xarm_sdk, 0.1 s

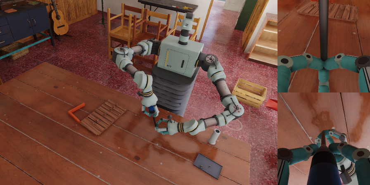R 523 21 185, -8 29 -95, -61 74 28, 21, tips 0 -19 146, 17 8 146, -17 8 146. L 516 55 67, 16 -90 -40, -82 -35 46, 0, tips 0 8 131, 7 -4 131, -7 -4 131. Base. Camera 1289 244 997, -71 -30 -64, -45 89 8
right.set_servo_cartesian([523.1, 20.9, 185.1, 163.6, 6.9, -142.9])
right.set_gripper_position(127)
right.move_thumb(0.0, -18.7, 145.6)
right.move_index(16.7, 8.3, 145.9)
right.move_middle(-16.7, 7.8, 145.8)
left.set_servo_cartesian([516.4, 55.1, 66.5, 131.4, -52.4, -24.6])
left.set_gripper_position(2)
left.move_thumb(0.0, 8.4, 131.4)
left.move_index(7.2, -4.1, 131.5)
left.move_middle(-6.9, -3.8, 131.5)
base.move(0.0, 0.0, 0.0)

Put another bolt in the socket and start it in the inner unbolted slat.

right.set_servo_cartesian([522.5, 21.1, 185.8, 163.3, 6.3, -145.3])
right.set_gripper_position(37)
right.move_thumb(-1.0, 0.4, 135.6)
right.move_index(-13.3, -6.6, 123.9)
right.move_middle(11.3, -6.2, 125.8)
left.set_servo_cartesian([516.5, 54.9, 66.8, 131.5, -52.4, -24.6])
left.set_gripper_position(0)
left.move_thumb(0.0, 7.1, 130.5)
left.move_index(4.4, -3.1, 129.8)
left.move_middle(-4.0, -2.8, 129.9)
base.move(0.0, -0.1, 0.0)
